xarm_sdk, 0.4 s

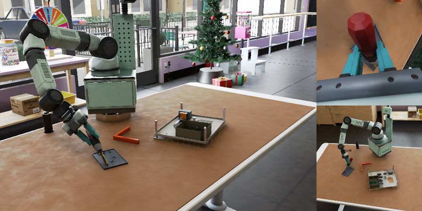R 452 -43 66, 2 66 -75, -9 74 66, 31. Camera 1654 178 572, -95 4 -30, 5 100 -2
arm.set_servo_cartesian([452.1, -42.6, 66.1, 138.5, 4.4, -176.7])
arm.set_gripper_position(279)

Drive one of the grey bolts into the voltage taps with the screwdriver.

arm.set_servo_cartesian([453.8, -42.2, 64.0, 138.4, 4.5, -176.7])
arm.set_gripper_position(0)
